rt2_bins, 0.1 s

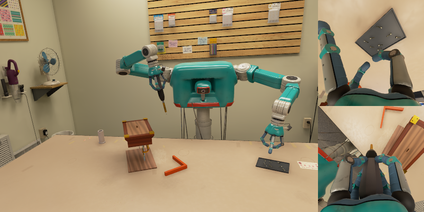R 397 -248 397, -1 19 -98, 2 -98 -19, 25, tips 0 -19 122, 20 0 122, 0 19 123, -18 0 123. L 524 330 94, 2 -19 -98, 30 94 -17, 12, tips 0 13 111, 96 0 109, 0 -12 111, -96 0 109. Base. Camera 1654 -10 643, -95 -19 -27, -17 98 -7

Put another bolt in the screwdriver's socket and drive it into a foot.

0 125 112 128 121 129 121 235 128 128 128 127 128 127 128 128 128 128 128 128 131 135 121 138 131 142 231 128 128 128 128 128 128 128 128 128 128 128 128 128 128 128
